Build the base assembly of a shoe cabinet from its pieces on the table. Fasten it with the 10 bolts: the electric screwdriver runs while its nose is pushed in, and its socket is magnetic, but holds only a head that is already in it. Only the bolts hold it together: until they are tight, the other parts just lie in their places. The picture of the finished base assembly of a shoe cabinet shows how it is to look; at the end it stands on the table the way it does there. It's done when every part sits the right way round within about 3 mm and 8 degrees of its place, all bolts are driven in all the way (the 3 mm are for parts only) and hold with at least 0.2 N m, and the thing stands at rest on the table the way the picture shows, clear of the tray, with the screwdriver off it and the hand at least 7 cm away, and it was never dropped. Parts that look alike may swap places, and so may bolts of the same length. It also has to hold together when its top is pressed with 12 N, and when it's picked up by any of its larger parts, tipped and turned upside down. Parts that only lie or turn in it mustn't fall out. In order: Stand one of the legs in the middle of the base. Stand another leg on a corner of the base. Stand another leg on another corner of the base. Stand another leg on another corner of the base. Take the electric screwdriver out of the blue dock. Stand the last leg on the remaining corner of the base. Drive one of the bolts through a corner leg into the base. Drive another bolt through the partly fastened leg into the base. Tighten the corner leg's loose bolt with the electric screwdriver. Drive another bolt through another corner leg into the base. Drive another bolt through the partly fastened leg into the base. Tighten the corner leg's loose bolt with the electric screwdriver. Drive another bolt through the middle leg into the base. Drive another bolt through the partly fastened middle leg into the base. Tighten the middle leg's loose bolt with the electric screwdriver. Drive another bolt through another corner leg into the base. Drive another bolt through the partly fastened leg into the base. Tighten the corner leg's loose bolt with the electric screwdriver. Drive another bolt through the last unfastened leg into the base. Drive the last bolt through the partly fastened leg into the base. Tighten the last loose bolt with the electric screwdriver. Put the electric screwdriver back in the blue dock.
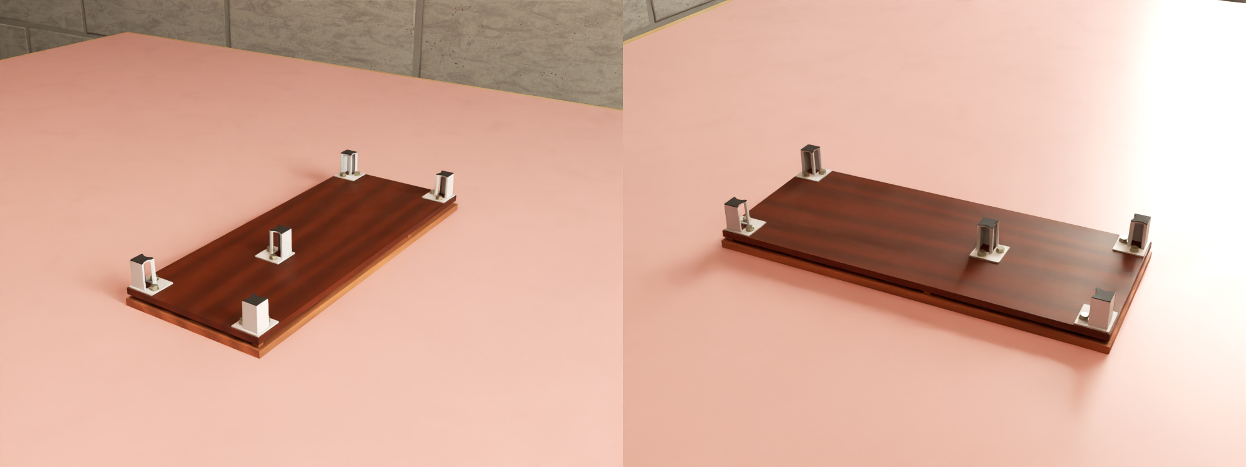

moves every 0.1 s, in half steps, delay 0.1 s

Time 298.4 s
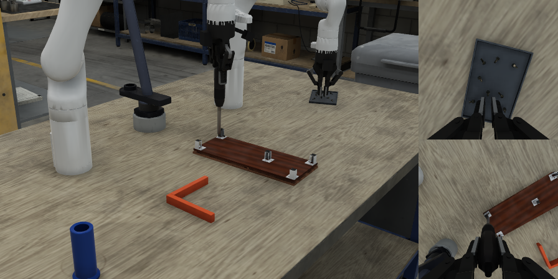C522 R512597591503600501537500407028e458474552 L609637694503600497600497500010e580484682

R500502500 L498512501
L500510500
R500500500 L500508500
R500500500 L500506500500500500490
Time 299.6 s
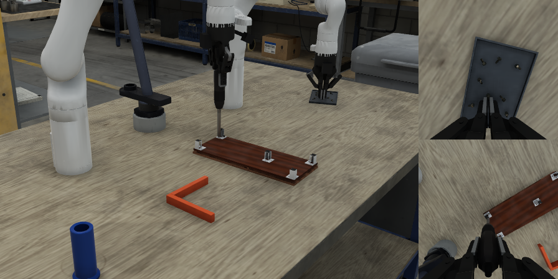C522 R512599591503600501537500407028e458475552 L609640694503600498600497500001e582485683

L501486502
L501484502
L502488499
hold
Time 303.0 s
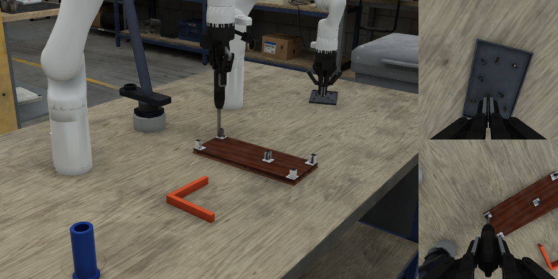C522 R512599591503600501537500407028e458475552 L609637694503600497600497500002e580484679

hold
hold
hold
hold
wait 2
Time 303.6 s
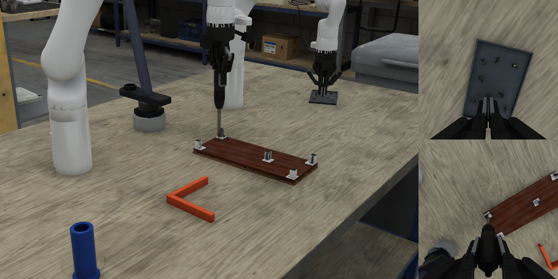C522 R512599591503600501537500407028e458475552 L609637694503600497600497500002e580484679

hold
hold
L500498500
L499494498500502500500
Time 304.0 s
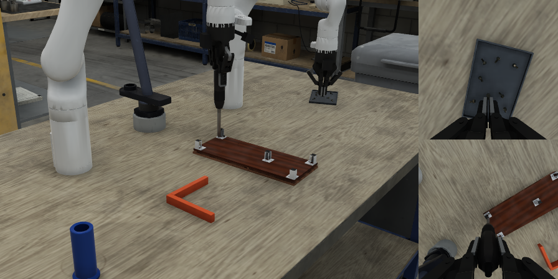C522 R512599591503600501537500407028e458475552 L609637694503600497600497500002e580484679

L495488491498508501500
L488482479497520505500
L478478464494534505500
L467478450491550508500
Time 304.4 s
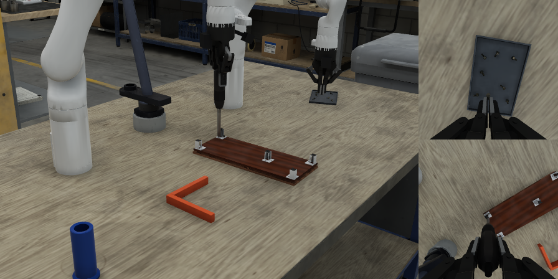C522 R512599591503600501537500407028e458475552 L606633689500600495599499486002e576481678

L458480436486562509500
L453484430482568509500
L450486425481572508500
L448486426478572508500
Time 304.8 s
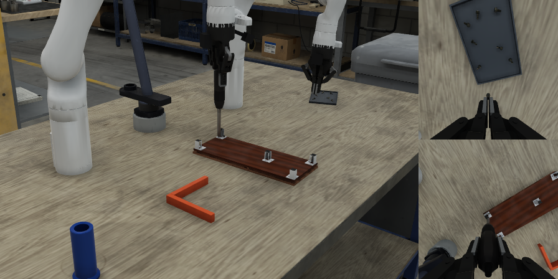C522 R512599591503600501537500407028e458475552 L597630673489598486580501441002e572479679

L451488427477570506500
L452490428473568504500
L454490427471568503500
L454490427470568501500
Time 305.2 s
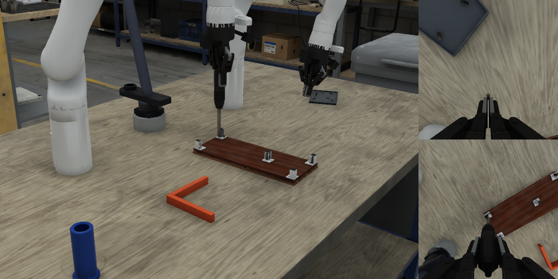C522 R512599591503600501537500407028e458475552 L586627657477595478540488409002e571479682

L452492425469566500500e520512525
L451494424466564499500
L450496425463564499500
L450496425461566496500
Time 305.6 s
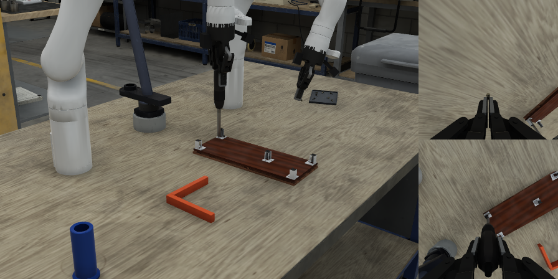C522 R512599591503600501537500407028e458475552 L574625640465589471493466406002e576482686

L451496424459564494500
L451496421457564494500
L451498421454562491500
L451500421451560491500
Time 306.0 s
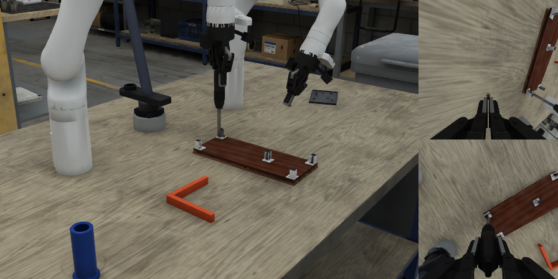C522 R512599591503600501537500407028e458475552 L563624624454581465450443434002e586489690

L449500421450558489500
L450500419449556487500
L450502422447556486500
L450504422446554487500
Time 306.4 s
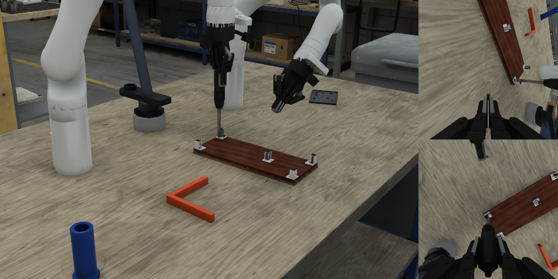C522 R512599591503600501537500407028e458475552 L551623608444572459426434485002e602504692

L451506421445552486500
L451506421443550484500
L450506422442546483500
L450508422441544481500
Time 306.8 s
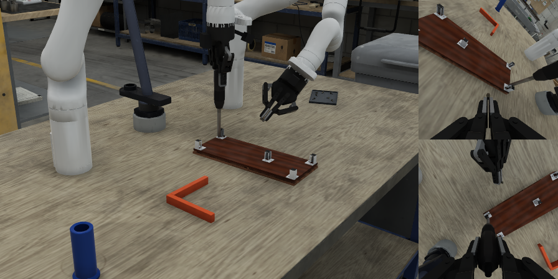C522 R512599591503600501537500407028e458475552 L540624593435561455424448539002e617527687

L451510424441542481500
L455512428442538483500
L460514437449532485500
L466520448462524487500
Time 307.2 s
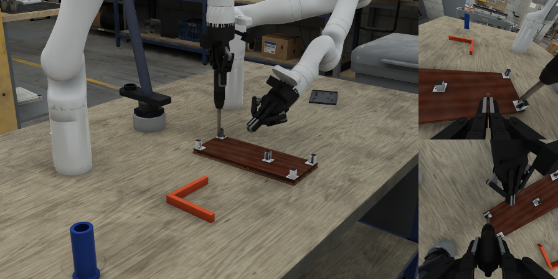C522 R512599591503600501537500407028e458475552 L530627579429550451436482575002e626551678

L471524461472516491500
L481526477485508494500
L490522488493502498500
L495516494
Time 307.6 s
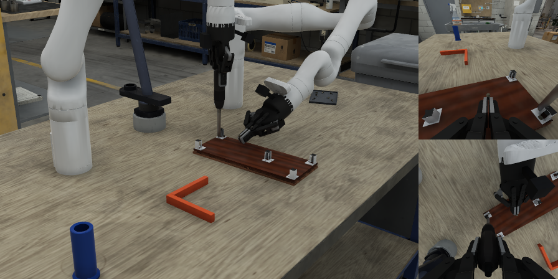C522 R512599591503600501537500407028e458475552 L526632574427547450442496581002e627562672

L497512500500500500500
hold
hold
hold
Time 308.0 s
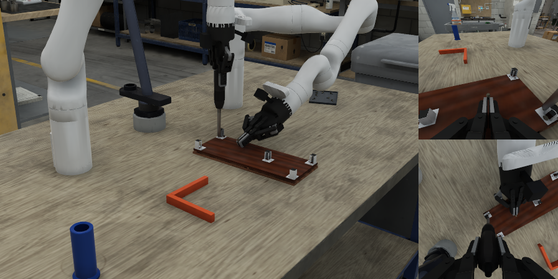C522 R512599591503600501537500407028e458475552 L525634574427547450442496581002e627564671

hold
hold
hold
hold
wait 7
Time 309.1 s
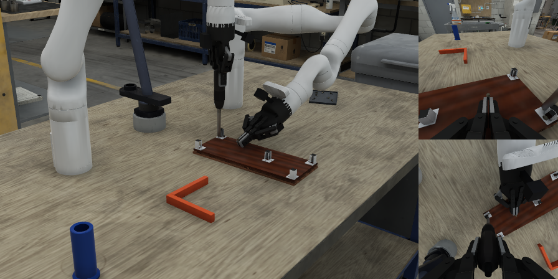C522 R512599591503600501537500407028e458475552 L526634574427547450442496581002e627564671

hold
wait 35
R501500502 L500502500
L500506500
L500508500
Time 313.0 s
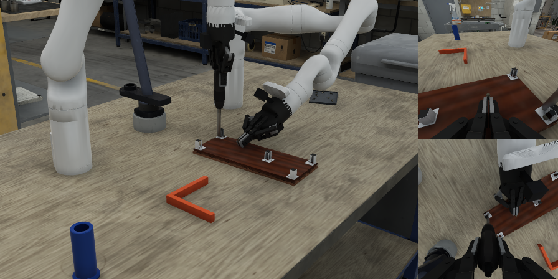C522 R512599591503600501537500407028e459475552 L526634574427547450442496581002e627564671

R500500500 L500508500
R499500498 L500506500
hold
hold
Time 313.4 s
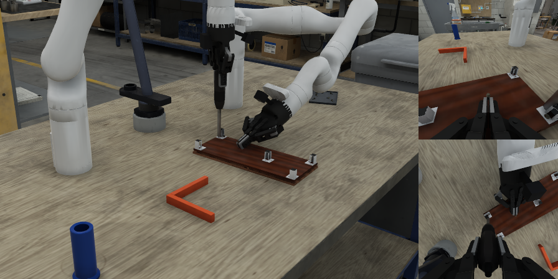C522 R512599591503600501537500407028e458475552 L526635574427547450442496581002e627565671

R502500499
R503500500
R501500502
R500500503
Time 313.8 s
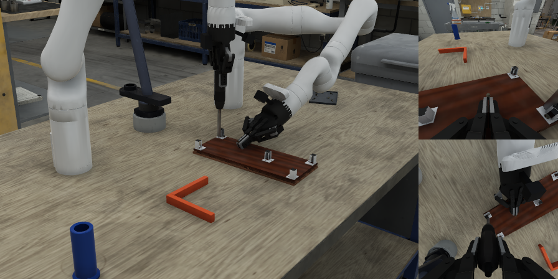C522 R512599591502600501537500407028e459475552 L526635574427547450442496581002e627565671

R497500503
R496500498
R496500495
R499500496
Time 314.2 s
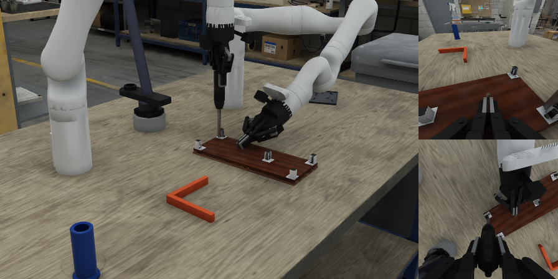C522 R512599591504600501537500407028e458474552 L526635574427547450442496581002e627565671

R504500499
hold
R501502502
R498502501
